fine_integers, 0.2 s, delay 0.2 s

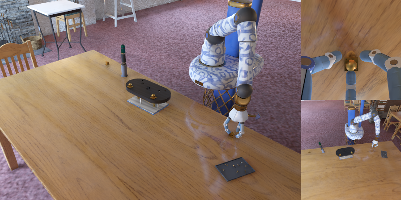R 311 351 31, 0 0 -100, 100 1 0, 37, tips 0 -26 146, 23 13 147, -24 14 147. Base. Camera 1385 845 933, -58 -61 -54, -72 69 0
31129,35103,3086,-22065,-22351,43,3699,0,-2593,14648,2251,1288,14670,-2384,1395,14683,0,0,0

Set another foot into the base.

31782,33955,2172,-19516,-24605,43,3649,0,-2595,14625,2273,1253,14612,-2343,1380,14694,0,2,1
